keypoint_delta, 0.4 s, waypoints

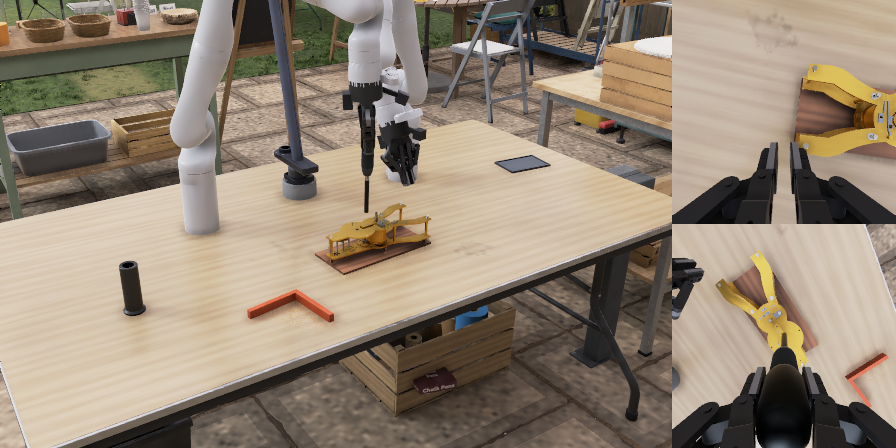R 69 579 1629, 5 100 1, 2 1 -100, 34. L 179 733 1795, 26 92 -29, -73 -1 -68, 11. Camera 876, 0 44 90, 100 1 0

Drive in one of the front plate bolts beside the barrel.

R539500519504500491504499510 L547485513481509520481509520
